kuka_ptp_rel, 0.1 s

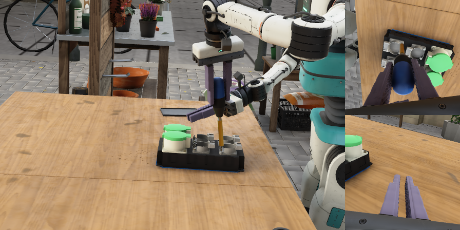R joints 15 43 -67 108 -49 -31 -91, 472 -69 828, 82 48 -31, 50 -86 0, 11. L joints 73 66 -70 116 99 -88 -15, 380 238 980, -7 -27 -96, 89 42 -19, 36. Torso joints 409. Base. Camera 337 1789 1363, 10 -96 -27, -99 -12 6

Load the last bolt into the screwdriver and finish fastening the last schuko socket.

L: GRIP(26.3)
